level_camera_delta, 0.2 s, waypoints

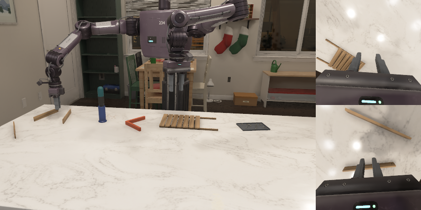R -586 442 1378, 0 100 0, -8 0 100, 19. L 80 252 1053, 0 100 0, -92 0 -40, 38. Base. Camera 1273, 0 30 95, 100 0 0

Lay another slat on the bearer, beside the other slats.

R507503505500526500500 L500500500 B500500500
